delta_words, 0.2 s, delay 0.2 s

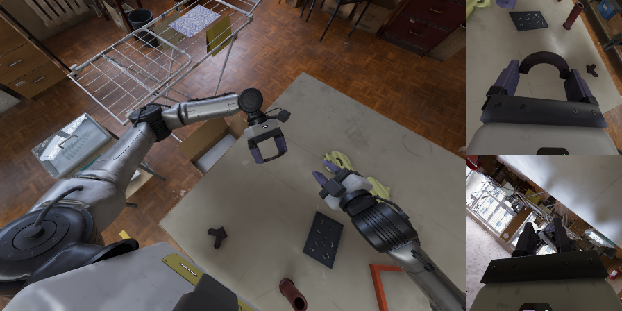R 261 433 130, -19 52 83, -42 73 -55, 32. L 120 462 191, 38 42 -83, -88 -13 -46, 81. Base. Head 30 68. Camera 605, 0 93 37, 100 0 0

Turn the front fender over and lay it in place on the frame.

R left 46 up 19 away 16 tipaway 23 ccw 16 tipright 16 L right 25 up 27 away 27 tipnear 21 ccw 2 tipright 3 close 14 B500500500
